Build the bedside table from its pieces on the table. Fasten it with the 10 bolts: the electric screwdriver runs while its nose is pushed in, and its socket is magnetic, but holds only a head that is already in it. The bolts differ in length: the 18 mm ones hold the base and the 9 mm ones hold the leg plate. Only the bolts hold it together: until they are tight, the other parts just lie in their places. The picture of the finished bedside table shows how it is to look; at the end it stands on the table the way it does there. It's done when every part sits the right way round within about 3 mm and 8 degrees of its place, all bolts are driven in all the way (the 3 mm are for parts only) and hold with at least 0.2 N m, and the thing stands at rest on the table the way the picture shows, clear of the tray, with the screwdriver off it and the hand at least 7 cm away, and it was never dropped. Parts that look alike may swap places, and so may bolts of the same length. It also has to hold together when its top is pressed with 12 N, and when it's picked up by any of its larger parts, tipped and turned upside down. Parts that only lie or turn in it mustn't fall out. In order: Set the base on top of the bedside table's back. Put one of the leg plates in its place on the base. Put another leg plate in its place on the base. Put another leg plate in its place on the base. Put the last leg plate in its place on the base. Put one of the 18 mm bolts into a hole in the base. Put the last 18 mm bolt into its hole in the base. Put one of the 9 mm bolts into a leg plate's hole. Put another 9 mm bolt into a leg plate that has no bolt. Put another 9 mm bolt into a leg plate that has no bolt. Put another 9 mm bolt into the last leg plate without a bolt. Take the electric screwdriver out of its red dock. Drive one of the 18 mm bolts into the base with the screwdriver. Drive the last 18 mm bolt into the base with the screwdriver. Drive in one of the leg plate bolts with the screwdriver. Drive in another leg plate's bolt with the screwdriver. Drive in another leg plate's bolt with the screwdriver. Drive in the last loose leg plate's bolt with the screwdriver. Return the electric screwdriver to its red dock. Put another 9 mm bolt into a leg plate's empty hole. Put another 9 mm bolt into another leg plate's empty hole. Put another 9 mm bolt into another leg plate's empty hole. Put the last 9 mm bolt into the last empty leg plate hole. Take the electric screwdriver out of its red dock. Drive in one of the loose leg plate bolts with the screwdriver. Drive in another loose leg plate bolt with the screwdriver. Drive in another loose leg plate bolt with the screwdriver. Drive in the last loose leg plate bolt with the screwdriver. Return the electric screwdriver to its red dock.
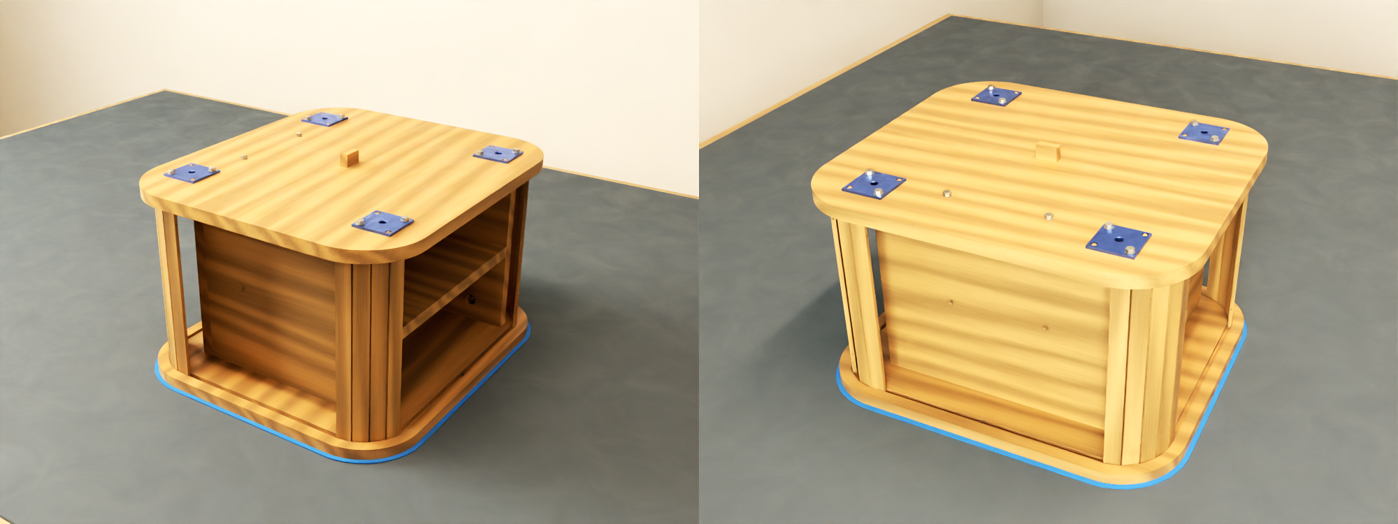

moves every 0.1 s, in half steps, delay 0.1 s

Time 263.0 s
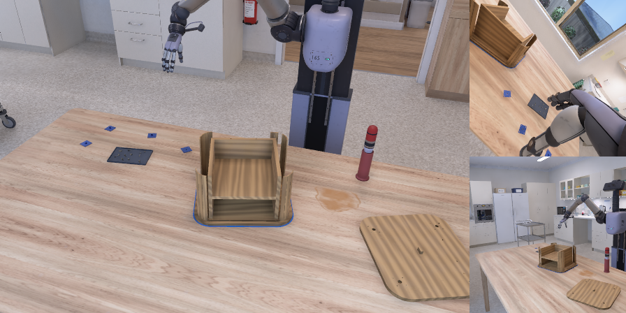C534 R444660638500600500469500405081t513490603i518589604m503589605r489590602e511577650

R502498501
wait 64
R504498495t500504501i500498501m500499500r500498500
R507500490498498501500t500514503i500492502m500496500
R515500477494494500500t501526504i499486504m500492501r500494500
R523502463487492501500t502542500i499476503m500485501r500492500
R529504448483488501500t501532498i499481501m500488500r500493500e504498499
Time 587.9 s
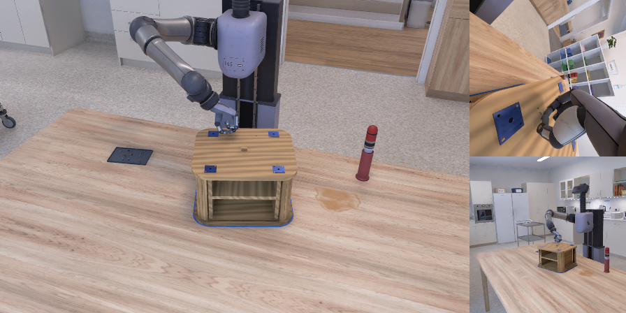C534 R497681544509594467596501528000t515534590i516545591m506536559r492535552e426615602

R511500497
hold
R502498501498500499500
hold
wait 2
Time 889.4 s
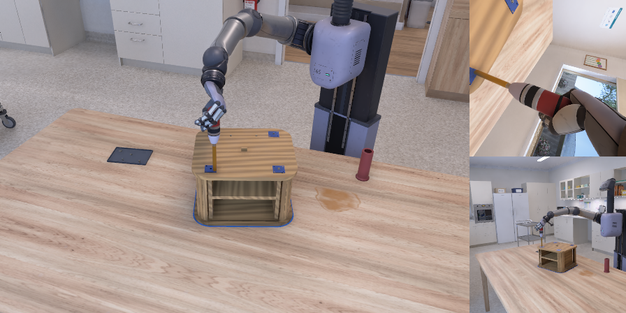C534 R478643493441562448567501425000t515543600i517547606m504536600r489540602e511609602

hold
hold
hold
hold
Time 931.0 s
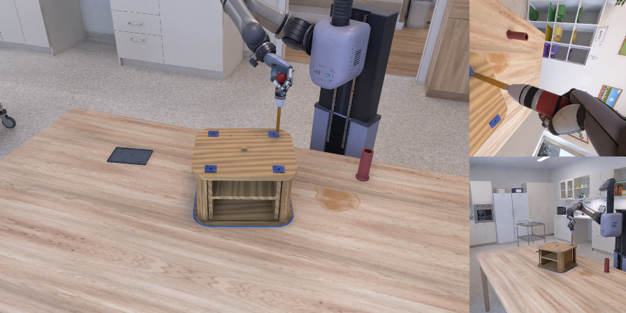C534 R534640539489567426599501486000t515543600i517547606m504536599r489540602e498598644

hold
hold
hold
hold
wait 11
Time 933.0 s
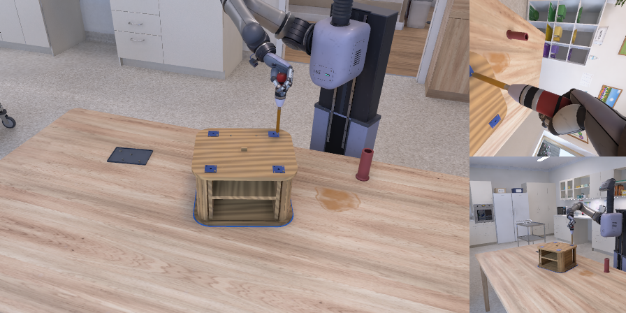C534 R534641539489566426599501486000t515543600i517547606m504536599r489540602e498598644

R504502501498500499500
R504502501
R502502501
R502502501
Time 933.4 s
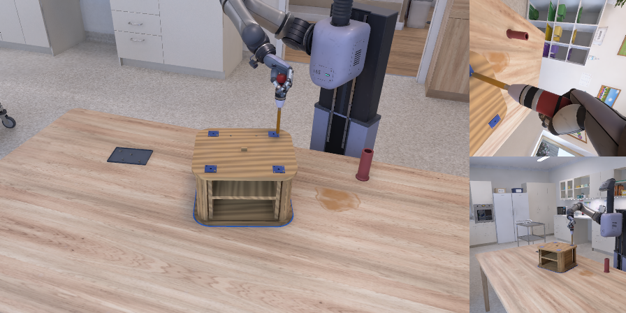C534 R534641539489566425599500486000t515543600i517547606m504536599r489540602e498599644

R502504501
R502504501
Rt508523484
R502504501
hold
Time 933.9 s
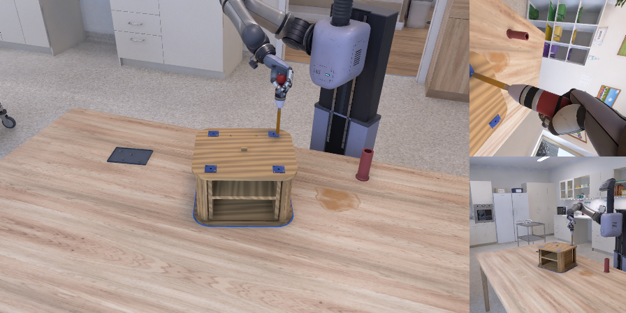C534 R534642539489566425599500486000t515543600i517547606m504536599r489540602e498599644

hold
R502504499
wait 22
R505502497
R508502492
R510502493
R508504492
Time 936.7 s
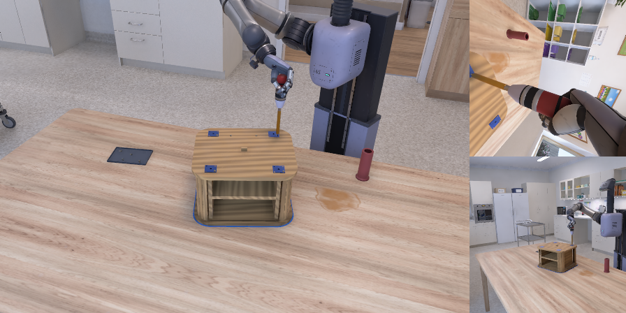C534 R534641539489566425599500486000t515543600i517547606m504536599r489540602e498599643

R505506495
R504508495
R504510495
R504512495
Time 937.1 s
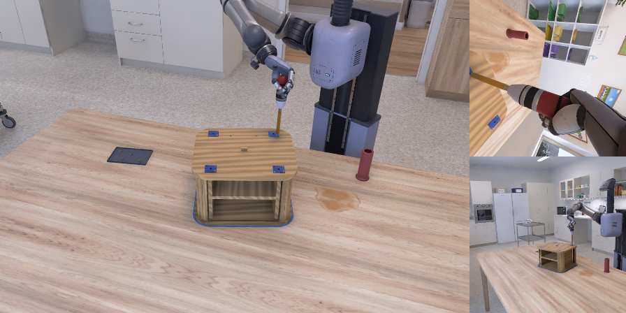C534 R535642538489566425599500486000t515543600i517547606m504536599r489540602e498599643

hold
hold
hold
hold
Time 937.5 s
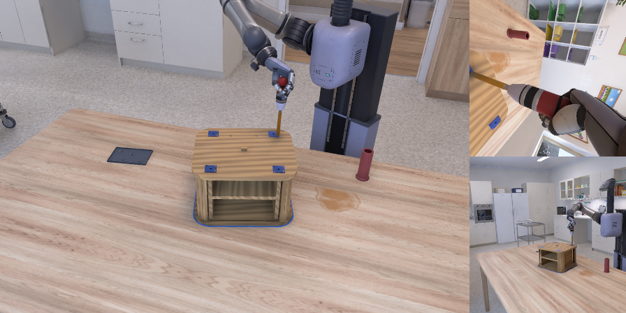C534 R535643538489566426599501486000t515543600i517547606m504536599r489540602e498599642

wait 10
R499504502
R499506504
R498506506
R498506508
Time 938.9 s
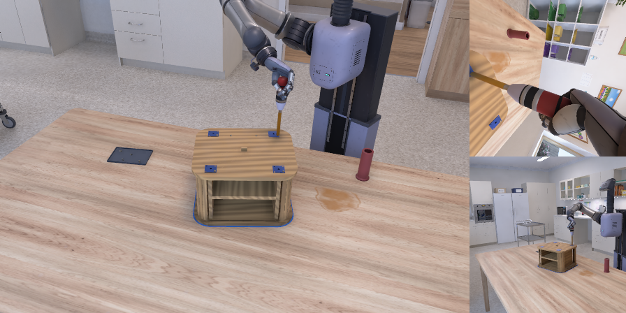C534 R534643538489566425599500486000t515543600i517547606m504536599r489540602e498599643

hold
R499506502
hold
hold
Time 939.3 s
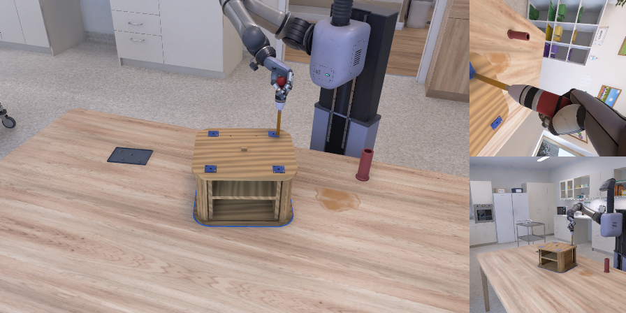C534 R534643539489566425599500486000t515543600i517547606m504536599r489540602e498600644

R502506499
hold
R502506499
hold
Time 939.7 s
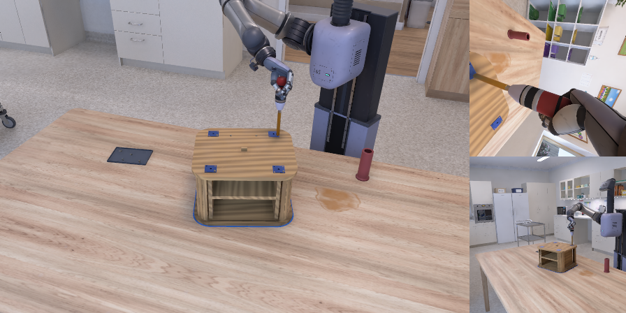C534 R534643539489566426599500486000t515543600i517547606m504536599r489540602e498600644

R501506498
hold
R501506498
R502506499
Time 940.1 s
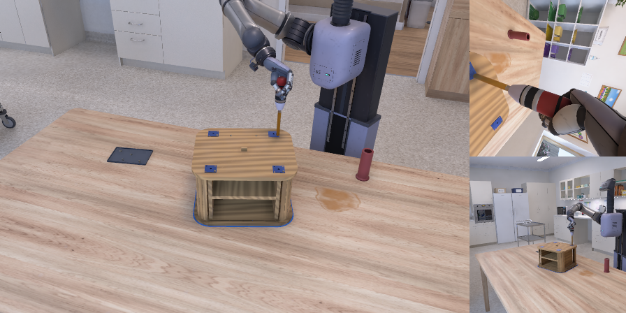C534 R534644539489566426599500486000t515543600i517547606m504536599r489540602e497600644

hold
R502506499
hold
hold
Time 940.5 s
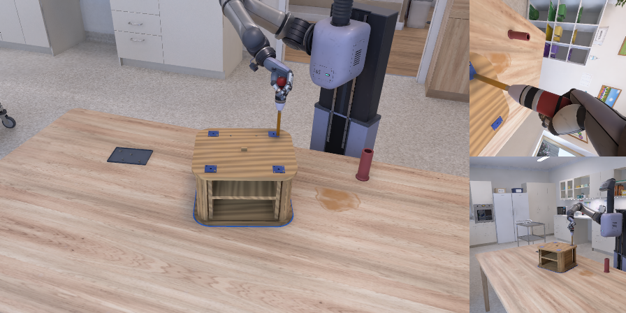C534 R534644539489566426599500486000t515543600i517547606m504536599r489540602e497600644

R501506498
hold
hold
R502506499
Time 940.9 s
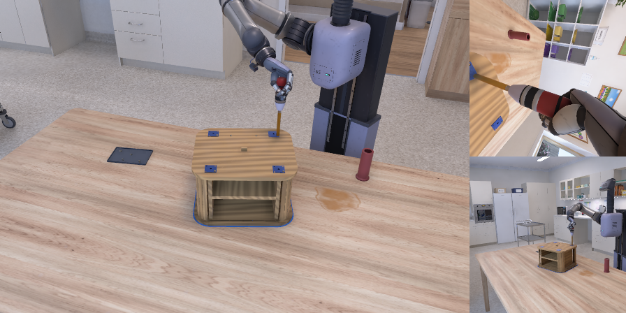C534 R534644539489566426599500486000t515543600i517547606m504536599r489540602e497600644

hold
R502506499
hold
hold
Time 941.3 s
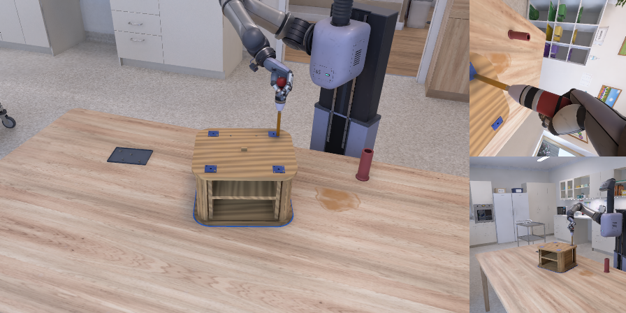C534 R534644539489566426599500486000t515543600i517547606m504536599r489540602e497600644

hold
R501506498
hold
hold
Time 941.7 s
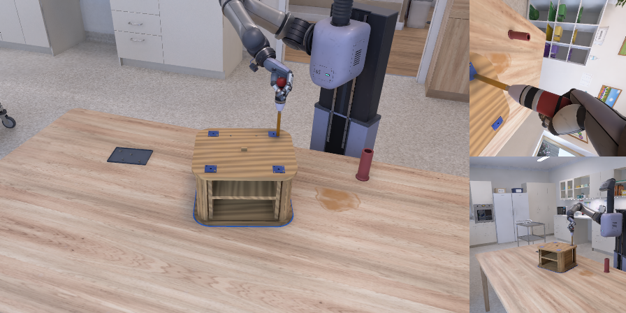C534 R534644539489566426599500486000t515543600i517547606m504536599r489540602e497600644

R502506499
hold
R502506499
hold
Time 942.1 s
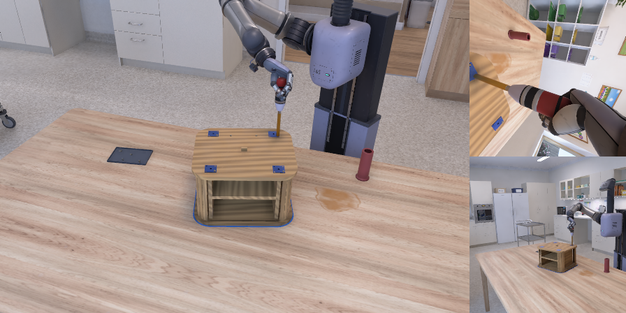C534 R534644539489566426599500486000t515543600i517547606m504536599r489540602e497600643

hold
R501506498
hold
hold
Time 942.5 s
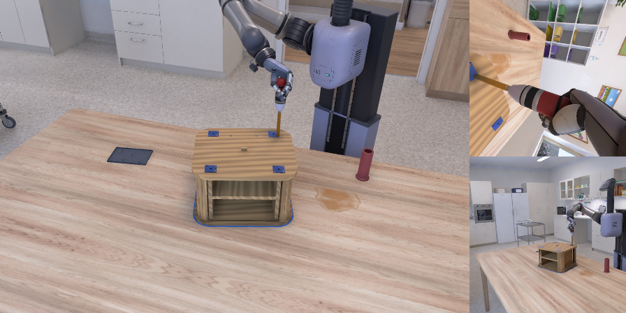C534 R534644539489566426599500486000t515543600i517547606m504536599r489540602e497600644

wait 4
Re492516500
hold
hold
hold
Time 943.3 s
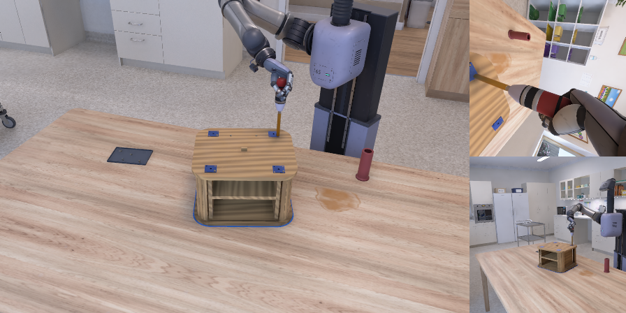C534 R534644539489566426599500486000t515543600i517547606m504536599r489540602e497602644

hold
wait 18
R502500499
R502494499
R502486499
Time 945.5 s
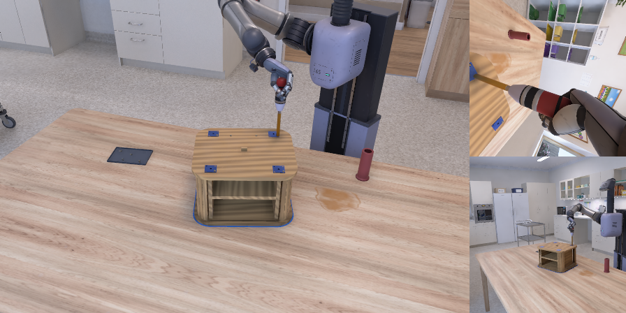C534 R534644539489566426599500486000t515543600i517547606m504536599r489540602e497602644

R502478499
R504466499
R504454501
R504456501
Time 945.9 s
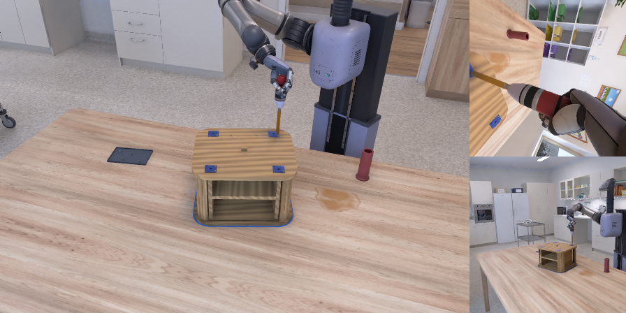C534 R534640539489566425599500486000t516543600i517547606m504536599r489540602e497600644

R504464501
hold
R502488499
Rt508523485
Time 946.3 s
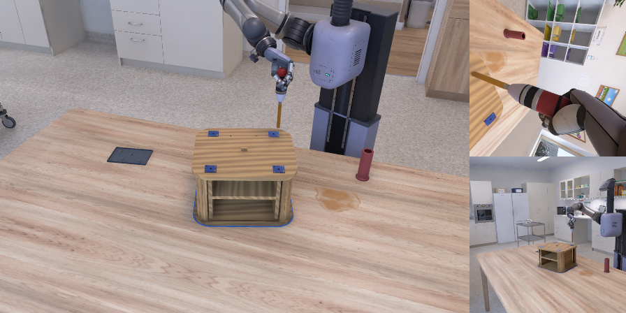C534 R534636539489566425599500486000t516543600i517547606m504536599r489540602e498599645

hold
hold
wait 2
B498501500
B492506500
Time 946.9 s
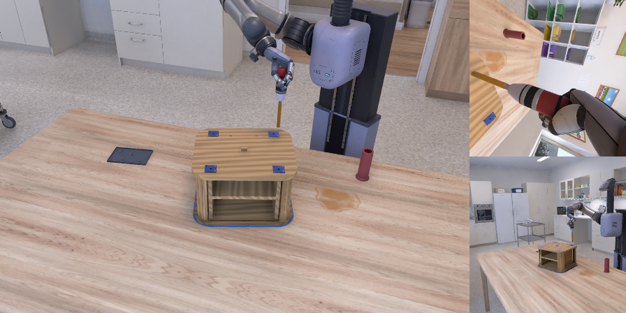C534 R534636539489566425599500486000t516543600i517547606m504536599r489540602e498599645

B484512500
B475519501
B467525501
B460530501
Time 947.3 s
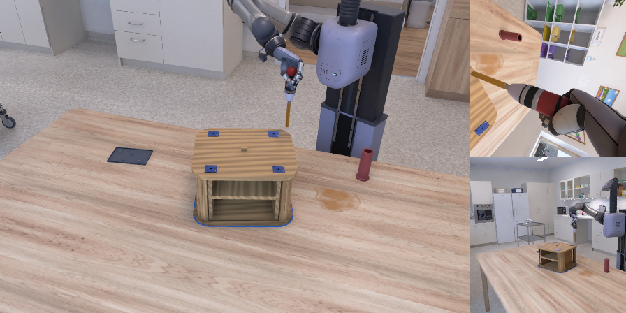C534 R546636541490566425599500486000t516543600i517547606m504536599r489540602e510598646

B454534501
B450537501
B447540501
B446541501
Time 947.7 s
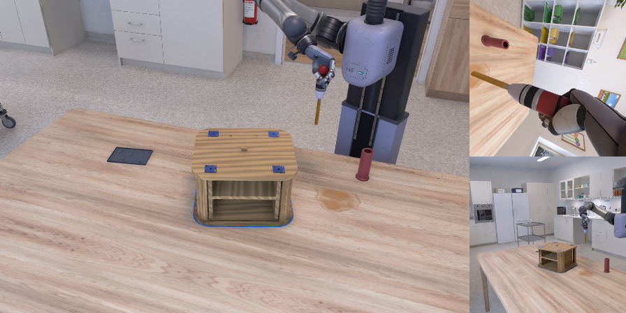C534 R572636545490565425599500487000t516543600i517547606m504536599r489540602e536599651

B446541501
B447539501
B450537501
B454534501
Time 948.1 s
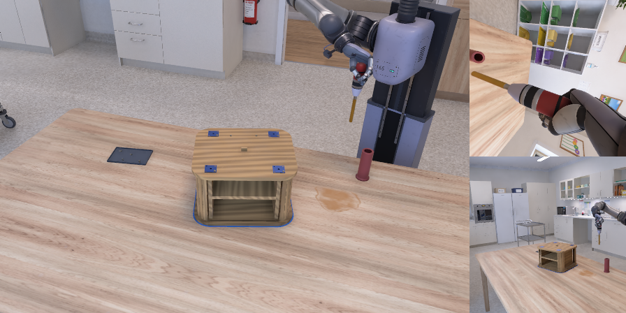C534 R601636550490565425599500487000t516543600i517547606m504536599r489540602e564599655

B460530501
B466525500
B474520500
B482514500
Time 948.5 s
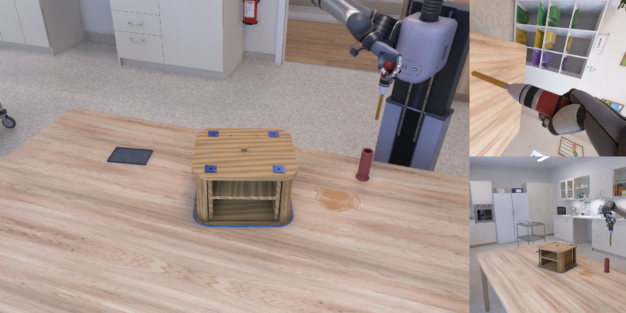C534 R620635553490565425599501487000t516543600i517547606m504536599r489540602e582599658

B491507500
hold
hold
hold
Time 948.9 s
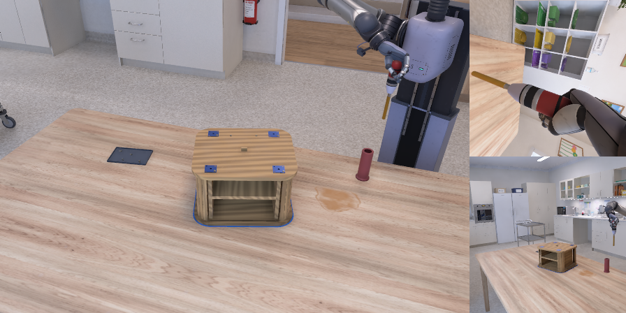C534 R622636553490565425599500487000t516543600i517547606m504536599r489540602e585599659

Rt507523484
hold
hold
hold
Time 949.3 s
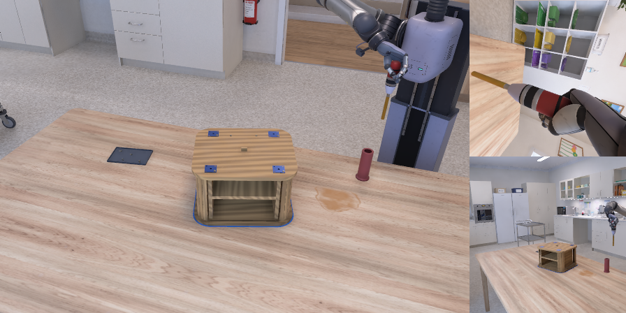C534 R622636553490565425599500487000t516543600i517547606m504536599r489540602e585599659

Rt507523485
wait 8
R502500501
R499510498
R491528493
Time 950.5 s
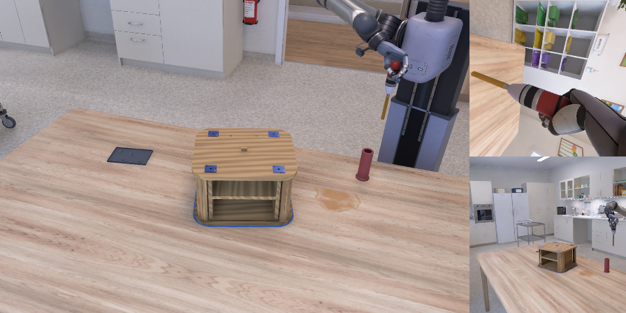C534 R622636553490565425599500487000t516543600i517547606m504536599r489540602e585599659

R481556486
R472578482502502501500
R465594478
R463594475
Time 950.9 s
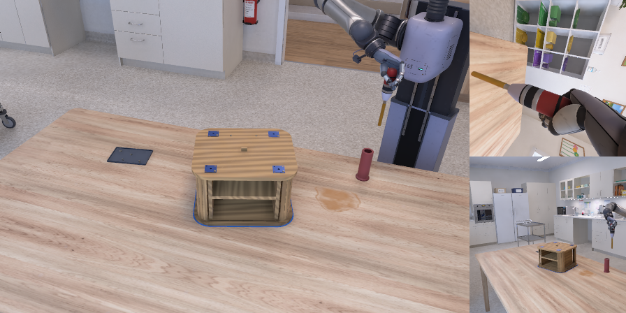C534 R619645551490566425599500487000t516543600i517547606m504536599r489540602e583604656

R470578479
R479554486
R490528493502500501500
hold
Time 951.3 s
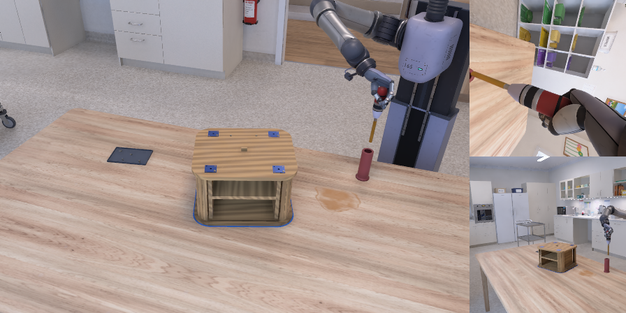C534 R613657548490566426599500486000t515543600i517547606m504536599r489540602e581611653

hold
hold
hold
R502498501
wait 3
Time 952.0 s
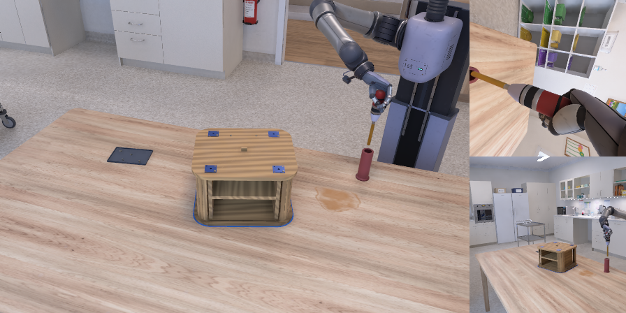C534 R613658548490566426599501486000t515543600i517547606m504536599r489540602e581611652

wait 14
R502500499
R502506494498502499500
R500518492496502499500
R502534492
R502550494
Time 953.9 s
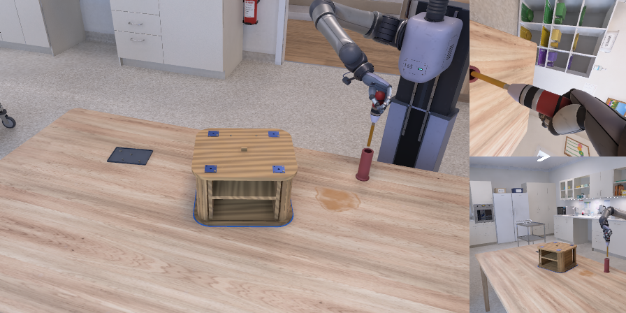C534 R613660547489565425599500486000t515543600i517547606m504536599r489540602e580613652

R503566497498500499500
R505578497
R504584499
R504584501
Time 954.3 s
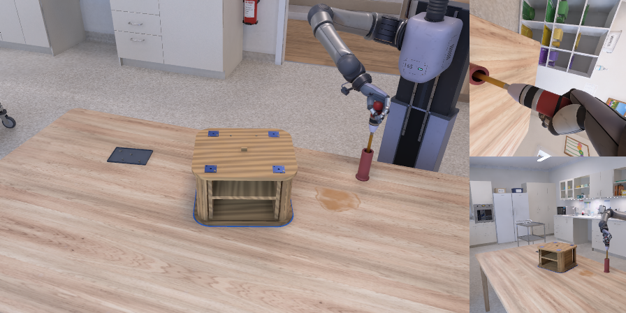C534 R613670546490564424599499486000t515543600i517547606m504536599r489540602e579620650

R502580501
R502568501
R502552501
R504532501
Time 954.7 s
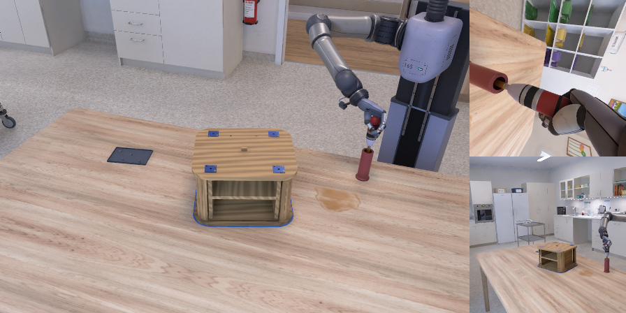C534 R613683546490564424599499486000t515543600i517547606m504536599r489540602e578627648

R504516501
hold
hold
hold
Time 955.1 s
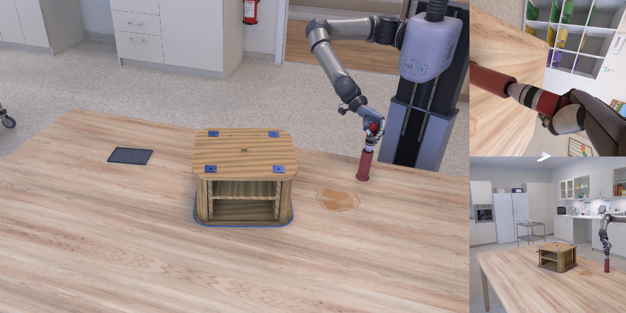C534 R613686546490564424599499486000t515543600i517547606m504536599r489540602e578629648

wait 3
R502500501
R502504501
R502508501
R502510501
R502510501
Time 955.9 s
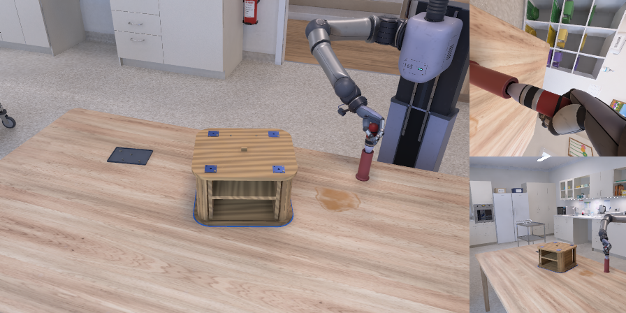C534 R613687546490564424599499486000t515543600i517547606m504536599r489540602e578630648

R502510501
R504510501
R504510501
R504508501
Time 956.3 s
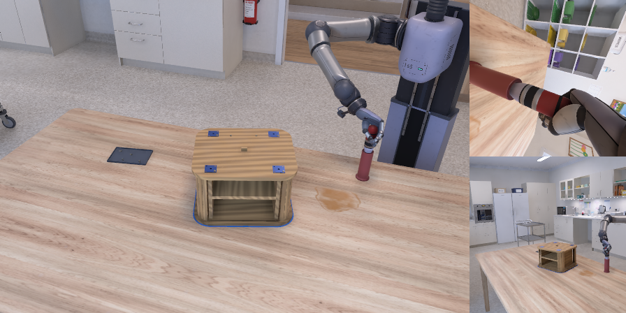C534 R613689546490564424599499486000t516543600i517547606m504536599r489540602e578631648

hold
Rt507523484
R502498499
hold
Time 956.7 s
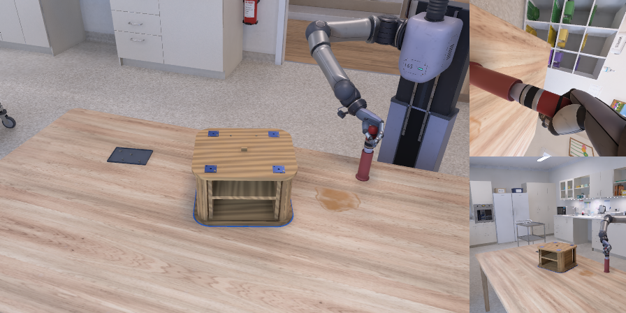C534 R613689546489565424599499486000t515543600i517547606m504536599r489540602e578631647

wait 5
Rt505516491i499479490
Rt501504498i500495498
Rt500499500i500501500m500501500r500501500
Rt500498500i500502500m500503500r500503500
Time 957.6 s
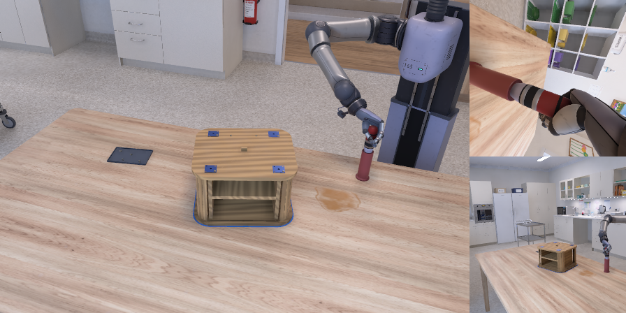C534 R613689546490564424599499486000t515543600i518549606m504536599r489540602e578631647

Rt500497501i499502500m500505501r500504500
R502500499t500493501i499504499m501508502r500508500
Rt498478504i500513499m501515504r500519501
Rt497463503i500522498m500524505r500526500
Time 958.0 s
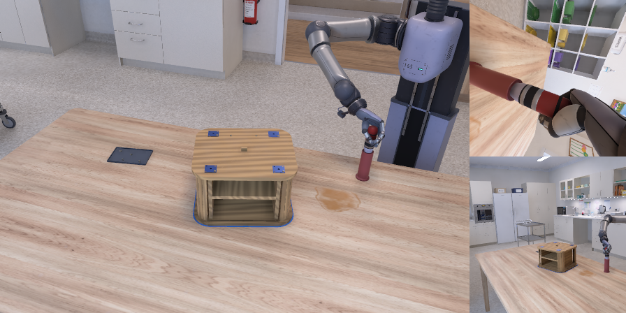C534 R613689546490564424599499486001t515535601i517554605m505543601r489549603e578631647

Rt497456501i500525499m500532504r500530500
Rt499469501i500522501m500532503r500524500
Rm499524501r500518499
Ri500508500m499514500
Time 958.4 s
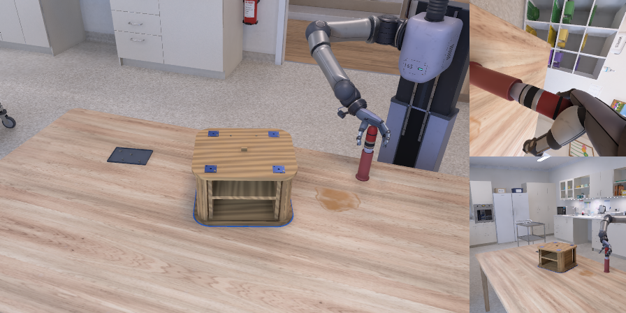C534 R613689546490564424599499486075t513493604i517583606m505580606r489581603e578631647

hold
hold
Rm499501500
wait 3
R501498502
R504492507
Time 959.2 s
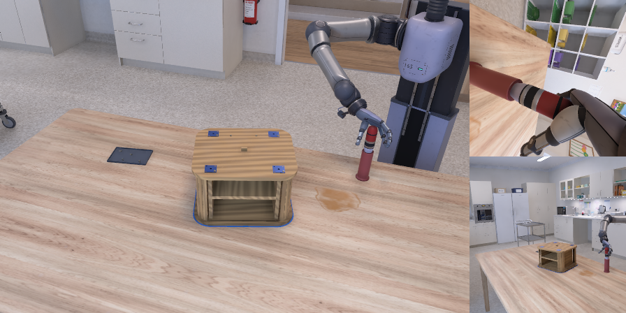C534 R613689546490565424599499486080t513493604i517586605m503586606r489586602e578631647

R505480518
R507462533
R507446548
R509438558
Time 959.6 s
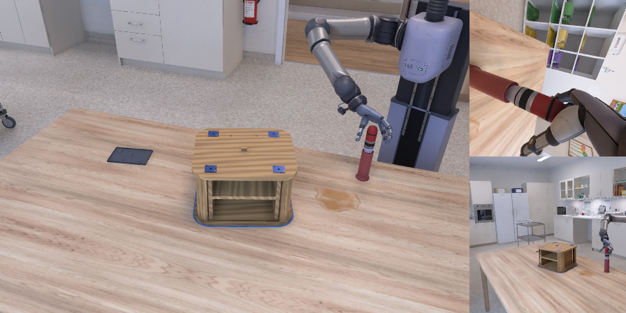C534 R613685550489564424599499485080t513493604i517586605m503586606r489586602e578627652

R509438558
R509450548
R507464533
hold
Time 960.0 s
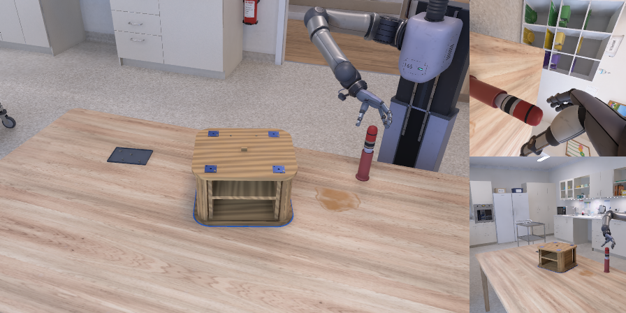C534 R614676559489564424599499486080t513493604i517586605m503586606r489586602e578621660

R504490507
hold
hold
R502498499
hold
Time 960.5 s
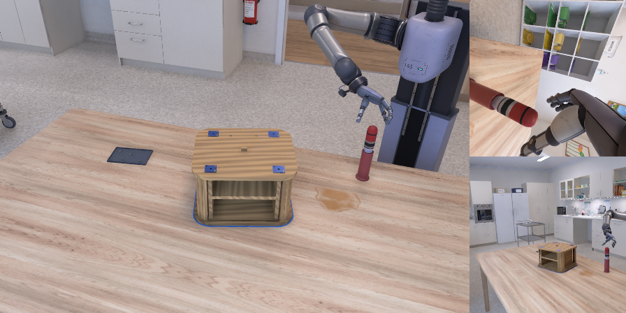C534 R614675560490565424599499486080t513493604i517586605m503586606r489586602e578620662

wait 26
Rm500493500r500499500
Rt500499499i498502499m500472492r500480499
Rt500497499i497503499m501455474r501456484
Ri496503499m502460461r502452463
